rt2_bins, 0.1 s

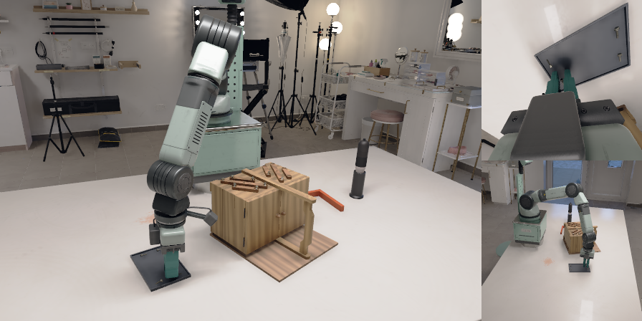R 465 -262 21, 0 -5 -100, -100 8 0, 12. Camera 1160 -374 549, -87 35 -35, 37 93 2

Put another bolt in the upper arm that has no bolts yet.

0 128 128 128 128 128 128 222
